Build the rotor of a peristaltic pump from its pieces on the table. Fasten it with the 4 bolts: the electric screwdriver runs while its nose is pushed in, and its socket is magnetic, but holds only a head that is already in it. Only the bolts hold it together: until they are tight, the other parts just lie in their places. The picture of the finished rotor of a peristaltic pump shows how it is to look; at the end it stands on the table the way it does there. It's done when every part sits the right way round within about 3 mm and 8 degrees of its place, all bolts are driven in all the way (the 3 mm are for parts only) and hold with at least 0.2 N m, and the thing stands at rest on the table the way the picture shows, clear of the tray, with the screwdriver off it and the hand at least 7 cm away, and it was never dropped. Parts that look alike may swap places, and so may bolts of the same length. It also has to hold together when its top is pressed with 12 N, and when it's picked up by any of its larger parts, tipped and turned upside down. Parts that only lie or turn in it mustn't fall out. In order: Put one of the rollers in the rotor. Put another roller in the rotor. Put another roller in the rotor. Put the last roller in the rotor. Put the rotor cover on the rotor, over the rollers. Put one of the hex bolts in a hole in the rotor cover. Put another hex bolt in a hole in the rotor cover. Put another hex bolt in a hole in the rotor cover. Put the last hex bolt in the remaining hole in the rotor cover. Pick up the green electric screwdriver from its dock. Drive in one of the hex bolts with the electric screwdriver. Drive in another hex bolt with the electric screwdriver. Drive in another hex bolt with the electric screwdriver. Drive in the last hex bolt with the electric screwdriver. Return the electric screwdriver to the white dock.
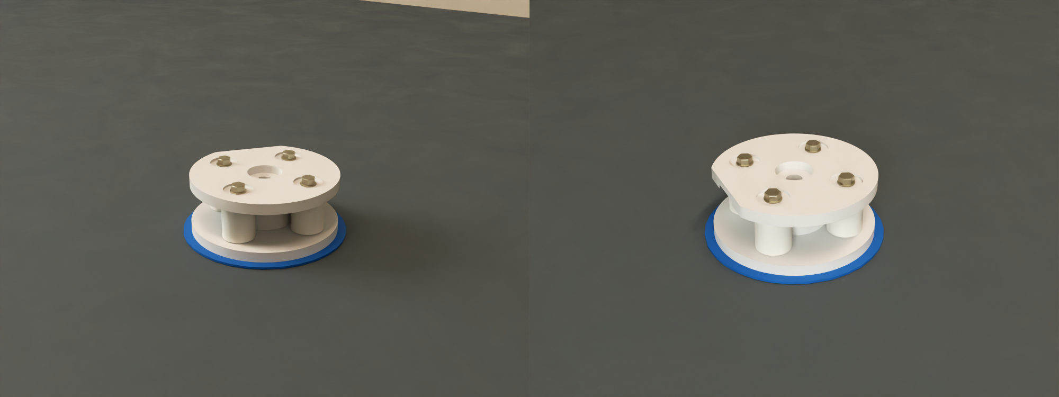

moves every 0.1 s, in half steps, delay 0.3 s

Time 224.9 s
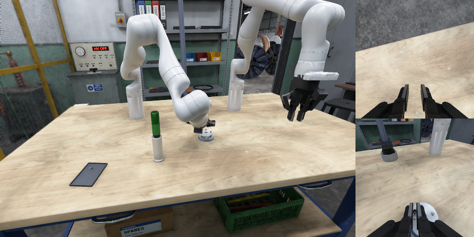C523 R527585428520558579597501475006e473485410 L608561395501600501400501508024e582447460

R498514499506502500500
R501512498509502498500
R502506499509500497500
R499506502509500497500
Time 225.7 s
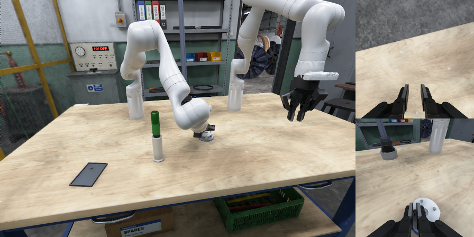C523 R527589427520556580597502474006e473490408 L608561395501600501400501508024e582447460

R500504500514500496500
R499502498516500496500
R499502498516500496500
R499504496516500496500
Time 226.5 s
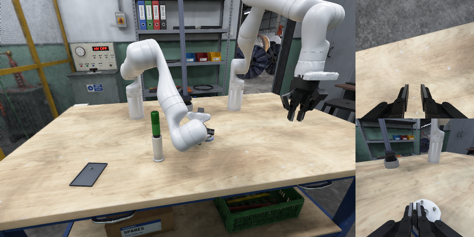C523 R527590426522539589597503475006e472506402 L608561395501600501400501508024e582447460

R500500500
hold
R500500500
hold
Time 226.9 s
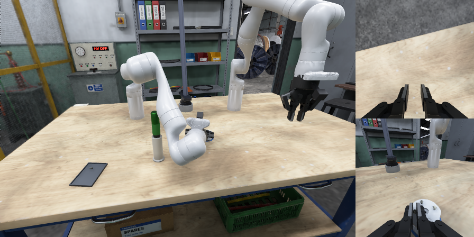C523 R526591426523529593597502475006e471515400 L608561395501600501400501508024e582447460

hold
hold
hold
hold
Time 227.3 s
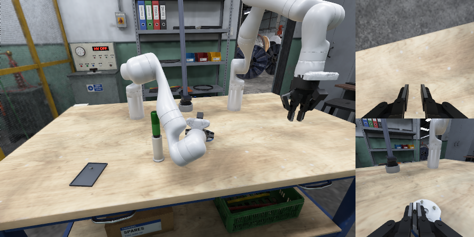C523 R526591426523529593597502475006e471516400 L608561395501600501400501508024e582447460

hold
hold
hold
hold
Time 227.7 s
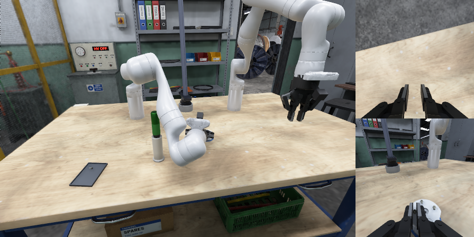C523 R526591426523529593597502475006e471516400 L608561395501600501400501508024e582447460

hold
hold
hold
hold
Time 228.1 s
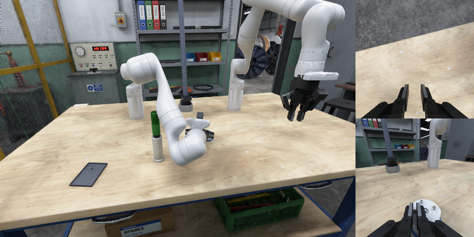C523 R526591426523529593597502475006e471516400 L608561395501600501400501508024e582447460

hold
hold
hold
hold
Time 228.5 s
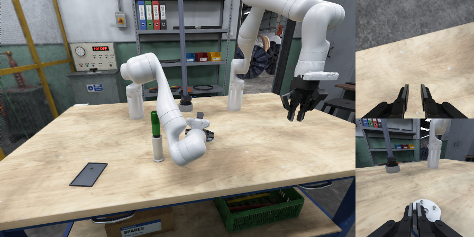C523 R526591426523529593597502475006e471515400 L608561395501600501400501508024e582447460

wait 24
R500500500500500500505
hold
hold
hold
hold
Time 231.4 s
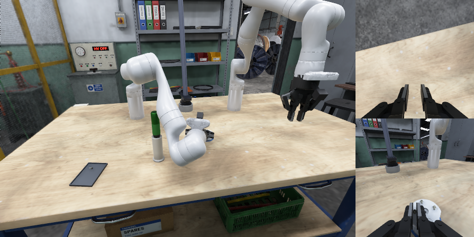C523 R526591426523529593597502475007e471516400 L608561395501600501400501508024e582447460

R500498500
R500494500
R499486496
R498476491
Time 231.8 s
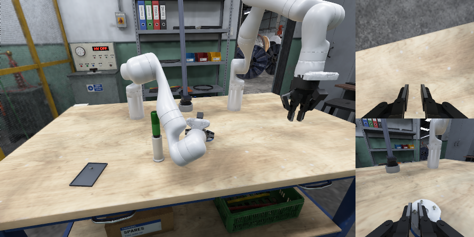C523 R526591426523529593597502475011e471516400 L608561395501600501400501508024e582447460

R496464486
R494450484
R495432482
R496418484
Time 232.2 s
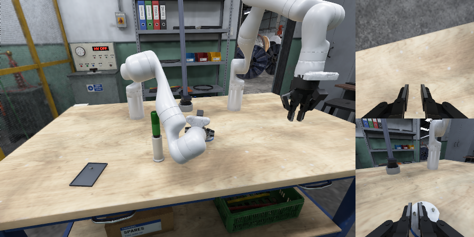C523 R526587425523529593597502475011e470514400 L608561395501600501400501508024e582447460

R498408491e494440513
R499402496
R501400498
R501398498
